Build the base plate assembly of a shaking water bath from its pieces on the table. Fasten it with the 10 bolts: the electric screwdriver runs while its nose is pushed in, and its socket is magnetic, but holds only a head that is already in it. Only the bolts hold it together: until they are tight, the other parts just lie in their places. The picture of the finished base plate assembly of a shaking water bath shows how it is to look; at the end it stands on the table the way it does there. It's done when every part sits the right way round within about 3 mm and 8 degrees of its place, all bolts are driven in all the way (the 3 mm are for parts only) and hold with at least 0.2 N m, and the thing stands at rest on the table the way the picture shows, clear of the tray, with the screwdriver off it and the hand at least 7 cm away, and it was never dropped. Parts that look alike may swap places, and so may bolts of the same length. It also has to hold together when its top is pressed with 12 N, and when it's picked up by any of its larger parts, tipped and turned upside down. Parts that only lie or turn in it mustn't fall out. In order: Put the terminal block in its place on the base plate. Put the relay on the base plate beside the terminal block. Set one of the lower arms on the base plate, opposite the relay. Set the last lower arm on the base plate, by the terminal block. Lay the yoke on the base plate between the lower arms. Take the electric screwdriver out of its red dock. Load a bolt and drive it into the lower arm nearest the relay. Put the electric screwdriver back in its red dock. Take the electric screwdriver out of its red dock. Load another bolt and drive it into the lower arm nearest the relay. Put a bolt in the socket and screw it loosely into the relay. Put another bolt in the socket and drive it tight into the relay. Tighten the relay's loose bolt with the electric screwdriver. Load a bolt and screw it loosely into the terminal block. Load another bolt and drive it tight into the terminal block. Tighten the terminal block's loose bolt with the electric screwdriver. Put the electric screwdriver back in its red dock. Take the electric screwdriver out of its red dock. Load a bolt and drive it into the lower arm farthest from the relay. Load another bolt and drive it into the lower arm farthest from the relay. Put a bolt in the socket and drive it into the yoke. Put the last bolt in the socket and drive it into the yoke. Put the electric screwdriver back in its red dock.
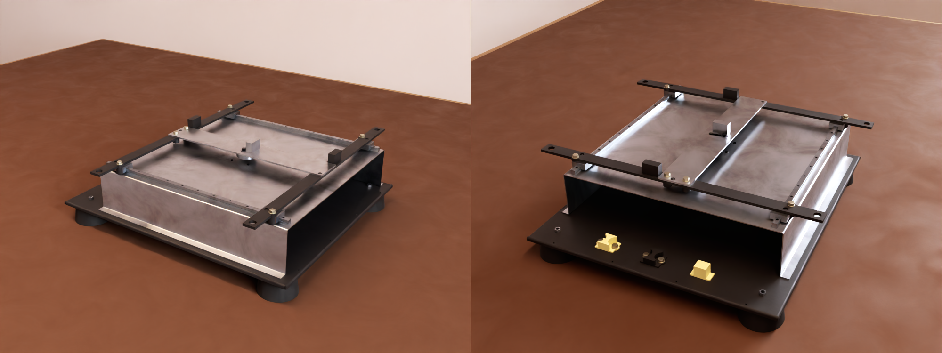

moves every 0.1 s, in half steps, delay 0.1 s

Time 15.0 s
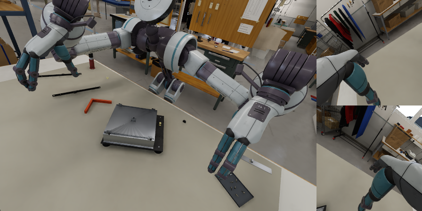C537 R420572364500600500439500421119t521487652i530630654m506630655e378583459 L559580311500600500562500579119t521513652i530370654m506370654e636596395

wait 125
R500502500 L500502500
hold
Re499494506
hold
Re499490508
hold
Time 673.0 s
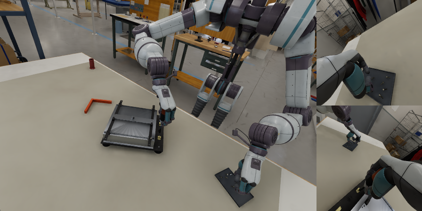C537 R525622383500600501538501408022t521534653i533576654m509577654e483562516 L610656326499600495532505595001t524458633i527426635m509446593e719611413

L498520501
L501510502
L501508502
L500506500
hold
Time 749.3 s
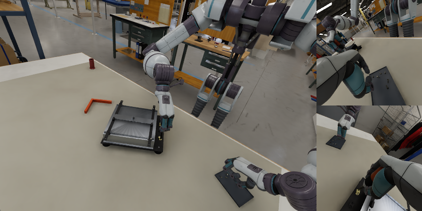C537 R525628379500600499513499401022t520533653i533577654m509574654e503589516 L603648331491599513553516417001t524457633i527425635m508446593e702539341

hold
hold
hold
hold
hold
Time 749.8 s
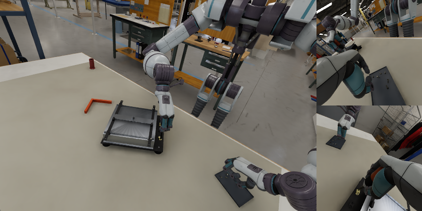C537 R525628379500600499513499401022t520533653i533577654m509574654e503589516 L603648331491599513553516417001t524457633i527425635m508446593e702539341

hold
hold
hold
hold
hold
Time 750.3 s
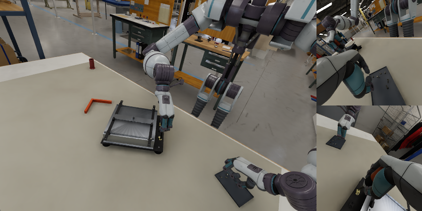C537 R525628379500600499513499401022t520533653i533577654m509574654e503589516 L603648331491599513553516417001t524457633i527425635m508446593e702539341

hold
hold
hold
hold
hold
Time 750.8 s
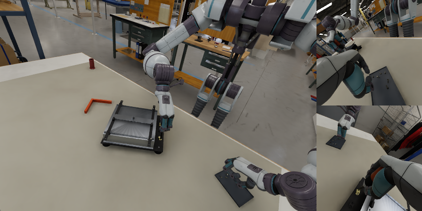C537 R525628379500600499513499401022t520533653i533577654m509574654e503589516 L603648331491599513553516417001t524457633i527425635m508446593e702539341

hold
hold
hold
hold
hold
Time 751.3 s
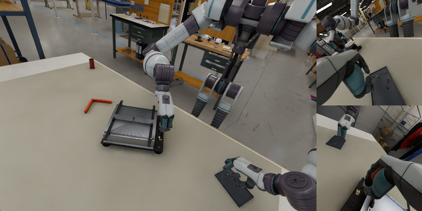C537 R525628379500600499513499401022t520533653i533577654m509574654e503589516 L603648331491599513553516417001t524457633i527425635m508446593e702539341

hold
hold
R502498499
R500496497
R499494498
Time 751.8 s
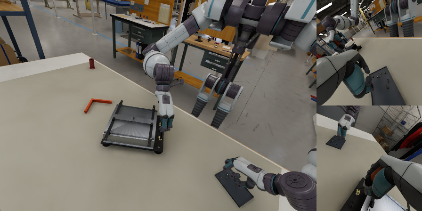C537 R525628379500600499513499401022t520533653i533577654m509574654e503589516 L603648331491599513553516417001t524457633i527425635m508446593e702539341

R500492500
R500490500
R500488500
R500486500
R500486500
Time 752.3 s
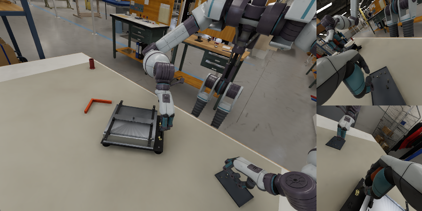C537 R525626378500600499513499401022t520533653i533577654m509574654e502589515 L603648330491599513553516417001t524457633i527425635m508446593e702539341

hold
R500496500t504524494
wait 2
Rt504524493
Ri498483494
hold
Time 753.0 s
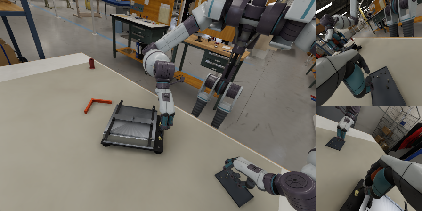C537 R525624378500600499513499401022t520533653i533578654m509574654e502588515 L603648330491599513553516417001t524457633i527425635m508446593e702539341

Rm499496498
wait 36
Rt505524493
hold
hold
hold
hold
hold
hold
hold
hold
hold
hold
hold
hold
hold
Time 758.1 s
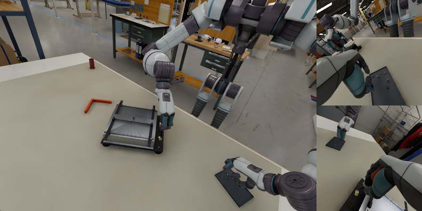C537 R525624378500600499513499401022t520534653i534577654m509574654e502589515 L603648331491599513553516417001t524457633i527425635m508446593e702539341

hold
hold
hold
hold
hold
hold
hold
Rm501496499
hold
hold
hold
Rt505524493
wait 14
Rt505524493
R500486500
R500472500
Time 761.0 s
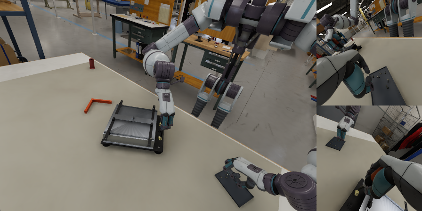C537 R525624378500600499513499401022t520534653i534577654m510574654e502589515 L603648331491599513553516417001t524457633i527425635m508446593e702539341

R502452499
R506436498
R525426490500502500500
R553432480
R580450472502504499500
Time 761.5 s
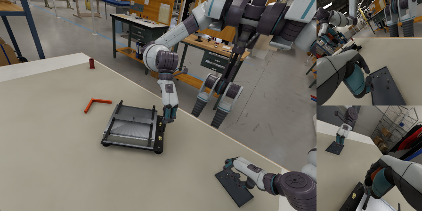C537 R527611377500600499512499401022t521534653i534577654m510574654e499586511 L603648331491599513553516417001t524457633i527425635m508446593e702539341

R592470464502506499500
R598478462500506500500
R596478464500506500500
R598478465500504500500
R598478465500504500500
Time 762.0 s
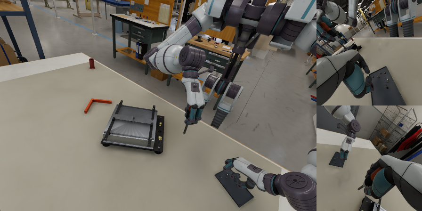C537 R552602368501600499507499400022t521534653i534577654m510574654e507590492 L603648330491599514553516417001t524457633i527425635m508446593e702539341

R598480465500506500500
R599482464498506501500
R600484465498506501500
R600480465500504500500
R598478465500504500500e558496422
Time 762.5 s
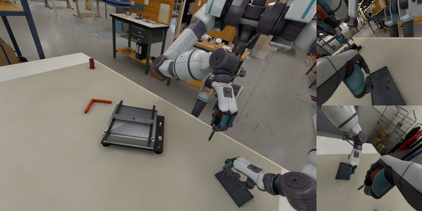C537 R578598358500600499502499400022t521534653i534577654m510574654e522594472 L603648330491599514553516417001t524457633i527425635m508446593e702539341

R595478462500506500500
R596478464500506500500
R596480466500504500500
R583492472497504500500
R565510479498504501500
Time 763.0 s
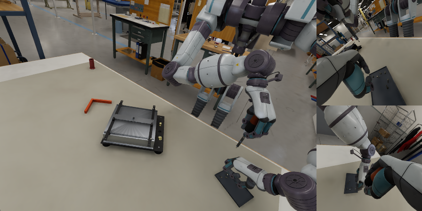C537 R605592348500600500497500400022t521534653i534577654m510574654e539593451 L603648330491599514553516417001t524457633i527425635m508446593e702539341

R538522487
R513526494499500498500
R497520500
R497508503
hold
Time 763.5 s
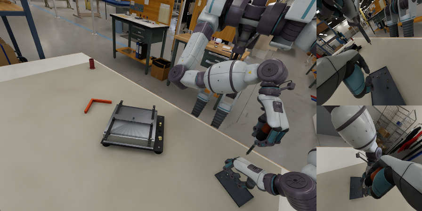C537 R614598345500600500495500400022t521534653i534577654m510574654e547595448 L603648331491599514553516417001t524457633i527425635m508446593e702539341

hold
hold
hold
hold
hold
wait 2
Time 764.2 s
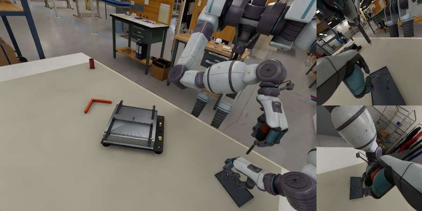C537 R614598345500600499495499400022t521534653i534577654m510574654e546595449 L603648331491599513553516417001t524457633i527425635m508446593e702539341

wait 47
R500490500
R497478500e494488489
R490466503
R475460510
R452472520500498500500
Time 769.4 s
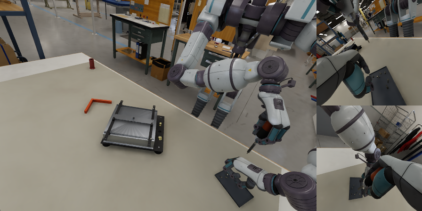C537 R613594345500600499495499400022t521534653i534577654m510574654e545593447 L603648330491599513553516417001t524457633i527425635m508446593e702539341

R427494528500494500500
R411512533
R408516536503496500500e432504562
R408516536503494500500
R407514534500494500500
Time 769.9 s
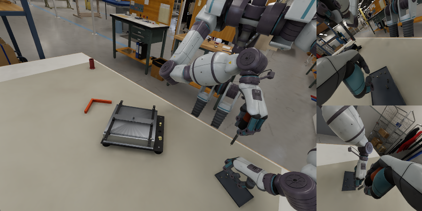C537 R594593353500600499499499400022t521534653i534577654m510574654e531594459 L603648331491599513553516417001t524457633i527425635m508446593e702539341

R408514536500494500500
R406514537
R406514537500496500500
R406516537500494500500
R405516535503494500500
